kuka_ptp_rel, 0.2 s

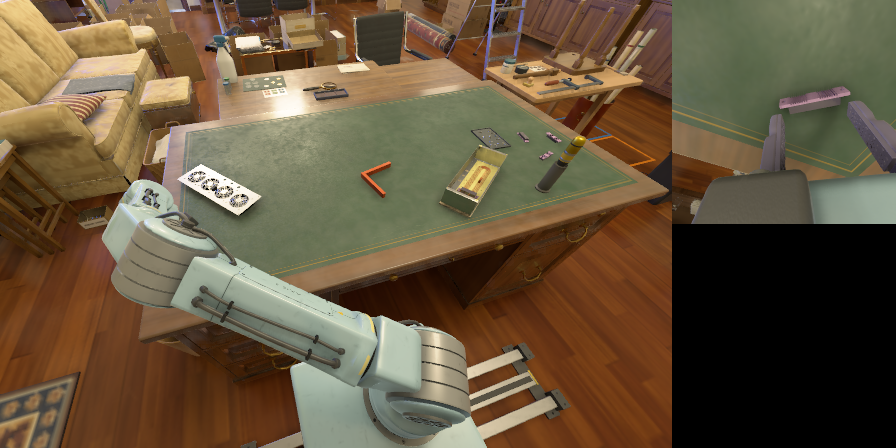R joints -61 62 -40 68 7 71 59, 563 399 797, 10 -17 -98, -82 -58 2, 60. Torso joints 431. Base. Camera 13 161 1414, 62 -20 -76, -30 -95 0

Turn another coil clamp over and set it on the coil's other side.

PTP_REL {A1 -6.67, A2 4.72, A3 -7.23, A4 -1.62, A5 -7.46, A6 1.41, A7 7.15}
GRIP(60.0)
